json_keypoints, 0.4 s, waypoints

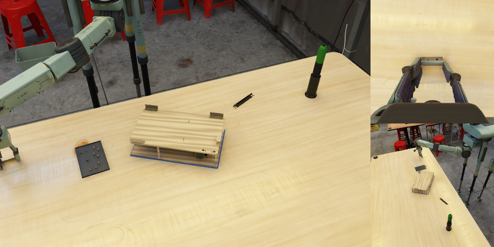R 698 -485 782, -16 -1 -99, -7 100 0, 48. Base. Camera 1696 -155 1713, -70 23 -68, 33 94 -3
{"arm": {"points": [716.5, -483.6, 900.5, 700.0, -518.9, 782.0, 695.3, -450.7, 782.1]}, "base": [0.0, 0.0, 0.000]}

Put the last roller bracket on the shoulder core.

{"arm": {"points": [717.0, -482.9, 907.5, 700.1, -513.1, 788.9, 696.1, -454.7, 789.1]}, "base": [0.0, 0.3, 0.000]}
